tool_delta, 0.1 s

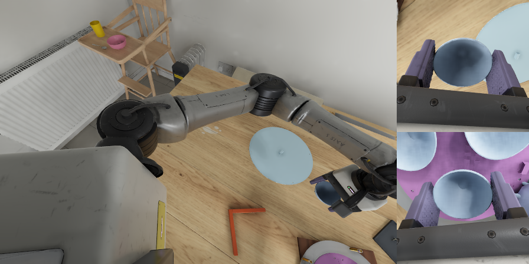R 430 577 -198, 16 98 -7, -42 0 -91, 66. L 369 467 64, -17 98 -5, -34 -1 94, 66. Base. Camera 635, 0 87 50, 100 0 0

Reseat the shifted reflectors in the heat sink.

R501499491500500501489 L500500500500500500489
